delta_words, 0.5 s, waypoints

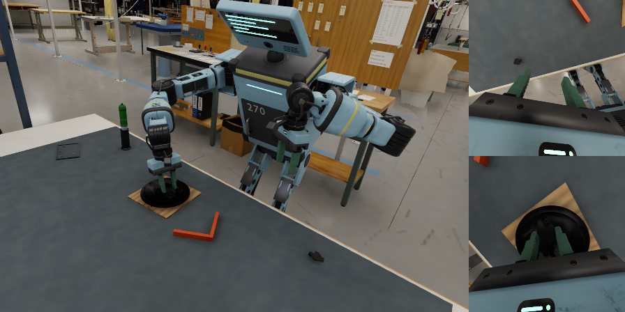R -185 639 914, 17 98 -11, -80 7 -60, 33. L 197 421 774, 0 100 0, -37 0 93, 62. Base. Camera 1466, 4 47 88, 100 -10 0

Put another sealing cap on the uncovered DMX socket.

R down 5 away 1 close 33 L right 0
